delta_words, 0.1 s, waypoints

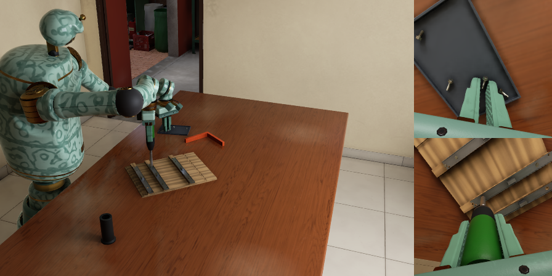R -220 779 1555, 0 100 0, 10 1 -100, 34. L -188 922 1932, 1 100 0, -77 0 -63, 10. Base. Camera 937, 0 45 89, 100 -1 0

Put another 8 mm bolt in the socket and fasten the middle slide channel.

R left 2 up 1 away 3 tipright 1 close 34 L right 0 open 1 B500500500
